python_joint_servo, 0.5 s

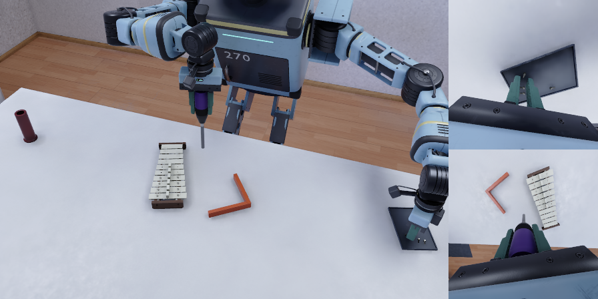R joints 132 17 -83 93 -80 98 -119, 495 -35 268, 5 0 -100, 27 -96 1, 37. L joints 110 64 -98 58 95 -75 67, 534 599 27, 0 0 -100, -96 28 0, 14. Torso joints 375. Base. Camera 1372 341 965, -70 -25 -67, -33 94 0
right.servo_j([2.297, 0.303, -1.455, 1.617, -1.401, 1.719, -2.079])
right.gripper.move(0.037)
left.servo_j([1.927, 1.110, -1.706, 1.010, 1.658, -1.301, 1.176])
left.gripper.move(0.014)
torso.move(0.375)
base.move(0.000, 0.000, 0.000)

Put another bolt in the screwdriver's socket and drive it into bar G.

right.servo_j([2.299, 0.303, -1.454, 1.616, -1.400, 1.721, -2.079])
right.gripper.move(0.001)
left.servo_j([1.913, 1.103, -1.704, 1.003, 1.659, -1.289, 1.184])
left.gripper.move(0.008)
